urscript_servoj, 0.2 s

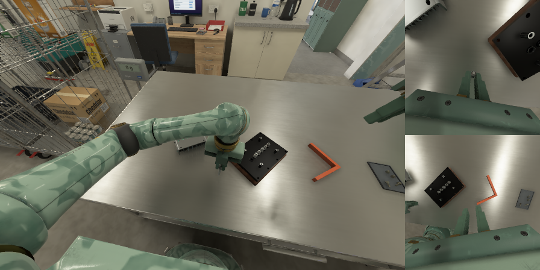R joints 127 70 -93 109 139 -116 59, 487 -348 292, 20 8 -98, 35 -94 0, 17. L joints 74 9 -73 101 118 -135 128, 418 -11 70, -8 0 -100, -13 -99 1, 11. Torso joints 236. Base. Head 10 50. Camera 187 13 506, 63 11 -77, 17 -98 0
servoj([2.2220, 1.2156, -1.6280, 1.9091, 2.4332, -2.0222, 1.0323]) # right
rq_move(216) # right
servoj([1.2879, 0.1606, -1.2689, 1.7566, 2.0678, -2.3580, 2.2305]) # left
rq_move(230) # left
set_torso([0.236])
set_base([0.000, 0.000, 0.0000])
set_head([0.1737, 0.8708])

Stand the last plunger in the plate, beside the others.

servoj([1.2442, 0.1141, -1.2361, 1.8078, 1.8766, -2.3830, 2.0689]) # left
rq_move(255) # left
